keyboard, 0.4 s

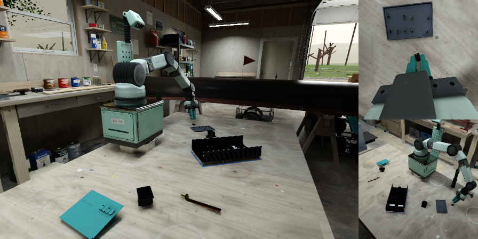R 106 362 1399, 15 91 -39, -92 -2 -39, 13. Camera 418, 0 26 97, 100 -1 0

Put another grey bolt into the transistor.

> d26 r2 s50 k15 e10 l5 x2
